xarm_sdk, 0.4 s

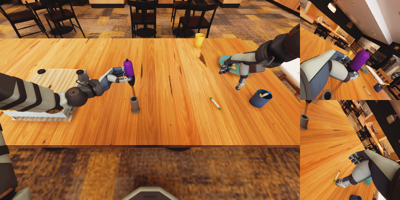R 471 -271 261, 0 -1 -100, 96 26 -1, 70, tips 13 -2 104, 18 80 105, 3 80 105, -11 81 102. L 530 78 229, 3 -100 0, -100 -3 0, 26, tips 13 -20 104, 17 -58 105, 3 -59 105, -11 -59 102. Base. Head 0 50. Camera 131 -1 556, 64 0 -77, 0 -100 0
right.set_servo_cartesian([471.3, -270.9, 261.3, -179.6, 0.3, 105.3])
right.set_gripper_position(734)
right.move_thumb(13.0, -1.9, 104.4)
right.move_index(17.9, 80.4, 105.2)
right.move_middle(3.0, 80.1, 105.0)
right.move_ring(-10.7, 81.1, 102.0)
left.set_servo_cartesian([530.3, 77.6, 228.7, -137.2, -89.8, -131.3])
left.set_gripper_position(275)
left.move_thumb(12.7, -19.8, 104.4)
left.move_index(17.2, -58.3, 105.2)
left.move_middle(3.0, -58.7, 105.1)
left.move_ring(-10.7, -59.4, 101.7)
base.move(0.0, 0.0, 0.0)
head.move(0.0, 49.9)

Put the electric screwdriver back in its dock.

right.set_servo_cartesian([471.1, -270.9, 261.4, -179.6, 0.3, 105.3])
right.set_gripper_position(737)
right.move_thumb(12.8, -1.4, 104.3)
right.move_index(17.9, 80.5, 105.1)
right.move_middle(3.4, 80.0, 105.7)
right.move_ring(-10.4, 80.3, 102.3)
left.set_servo_cartesian([532.2, 76.0, 196.2, -161.9, -86.7, -106.6])
left.set_gripper_position(122)
left.move_thumb(14.9, -38.8, 99.3)
left.move_index(17.0, -47.2, 102.2)
left.move_middle(3.3, -52.7, 103.2)
left.move_ring(-10.5, -57.3, 101.3)
